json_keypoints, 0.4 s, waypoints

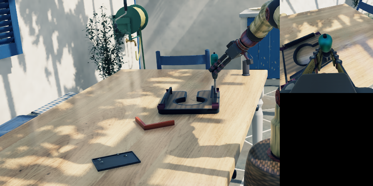R 403 -611 150, 70 -26 -67, -35 -94 0, 30. Base. Camera 21 1320 591, 36 -89 -26, -93 -36 -8
{"arm": {"points": [319.0, -580.0, 230.2, 411.3, -587.7, 150.0, 394.1, -634.4, 150.1]}, "base": [0.0, 0.0, 0.000]}

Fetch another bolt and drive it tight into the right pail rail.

{"arm": {"points": [320.6, -581.9, 228.9, 407.5, -602.8, 148.2, 400.6, -621.5, 148.1]}, "base": [0.0, 0.1, 0.000]}
